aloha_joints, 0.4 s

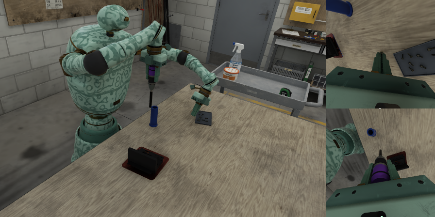R joints 124 26 -79 100 162 -134 39, 455 -87 329, 0 0 -100, 100 0 0, 35. L joints 91 36 -86 71 136 -90 34, 589 164 67, -13 -45 -88, 36 81 -47, 3. Torso joints 224. Base. Camera 1030 -970 784, -43 75 -50, 84 53 9
[1.591, 0.623, -1.505, 1.236, 2.374, -1.569, 0.590, 0.03, 2.158, 0.446, -1.378, 1.739, 2.824, -2.338, 0.676, 0.32, 0.224, 0.000, 0.000, 0.000]

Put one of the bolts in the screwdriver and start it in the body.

[1.529, 0.590, -1.485, 1.282, 2.614, -1.391, 0.978, 0.00, 2.241, 0.486, -1.458, 1.672, 2.857, -2.320, 0.216, 0.23, 0.221, 0.000, 0.000, 0.000]
